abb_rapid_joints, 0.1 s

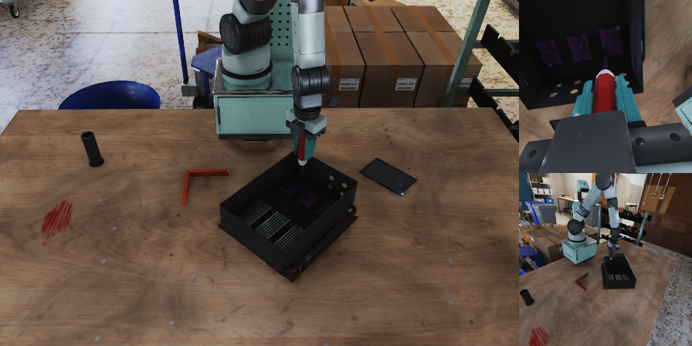R joints -35 28 -7 136 13 17 60, 288 129 164, 0 0 -100, -69 -73 0, 27. Camera 1176 1 897, -74 1 -67, 1 100 0
MoveAbsJ [-35.3,27.5,-7.4,136.2,13.2,16.7,59.8], vmax, fine, tool0;
g_MoveTo 27.0;

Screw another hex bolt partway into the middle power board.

MoveAbsJ [-35.2,27.6,-7.4,136.4,13.3,16.2,59.7], vmax, fine, tool0;
g_MoveTo 0.1;
